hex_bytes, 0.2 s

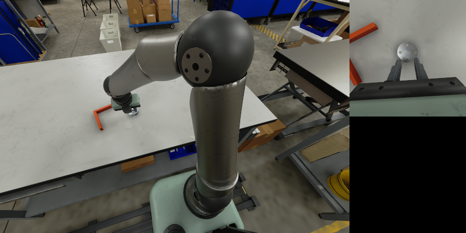R -218 501 417, -8 94 32, 97 1 23, 30. Base. Camera 550, 0 80 60, 100 0 0

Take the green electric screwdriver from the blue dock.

90080481B8026C1805BA8800800800
